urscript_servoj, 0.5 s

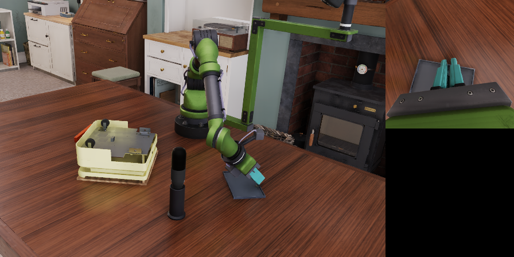R joints -42 49 7 88 16 80 23, 191 407 797, -65 25 -72, 36 93 0, 9. Camera 1057 870 1362, -70 -59 -40, -66 75 5
servoj([-0.7300, 0.8520, 0.1216, 1.5334, 0.2739, 1.3934, 0.4087])
rq_move(231)

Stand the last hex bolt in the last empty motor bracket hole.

servoj([-0.7337, 0.8658, 0.1224, 1.5357, 0.2853, 1.3723, 0.4084])
rq_move(229)
